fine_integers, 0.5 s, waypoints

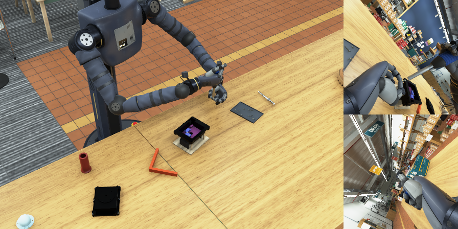R 600 138 347, -17 93 32, 98 18 1, 0, tips 69 93 79, 21 37 75, 5 30 66, -11 29 65, -28 40 74. L 587 116 131, 4 -100 -1, -99 -4 13, 0, tips 18 -41 105, 19 -54 107, 7 -45 62, -10 -43 56, -22 -42 51. Base. Camera 1418 -1171 1415, -48 56 -67, 76 65 -1
60031,13848,34726,-8523,-10372,-11995,0,6938,9293,7949,2126,3722,7532,533,3003,6600,-1100,2893,6499,-2814,4026,7436,58682,11631,13059,13080,-11002,11375,0,1780,-4076,10500,1901,-5352,10683,662,-4477,6248,-1013,-4261,5587,-2186,-4173,5086,0,0,0

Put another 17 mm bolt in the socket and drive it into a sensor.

60004,13862,34790,-8546,-10407,-11984,0,6421,9525,7928,2135,3744,7043,536,3212,6008,-1120,3078,6096,-2819,3996,7177,58662,11575,13495,12375,-11247,10476,0,1789,-4472,10298,1950,-4974,10464,662,-4481,6289,-1013,-4270,5573,-2132,-4145,5106,1,-1,1
